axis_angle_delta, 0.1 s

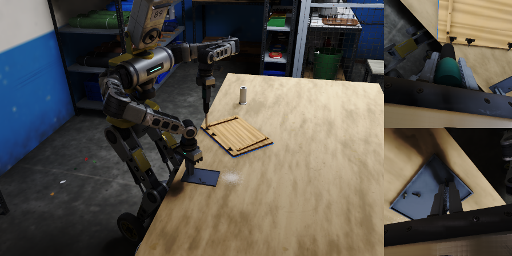R 453 -212 15, 0 0 -100, -98 20 0, 6. L 310 128 182, 0 1 -100, 83 -55 -1, 36. Base. Camera 1139 -1091 888, -52 69 -51, 81 59 -4

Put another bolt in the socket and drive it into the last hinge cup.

right position: 0.0 0.0 -0.1; rotation: 0.53 0.62 0.59 0.1; gripper: 0.0
left position: 0.1 0.1 -0.6; rotation: -1.00 -0.05 0.01 0.3; gripper: 2.6
base: 0.0 0.0 0.0
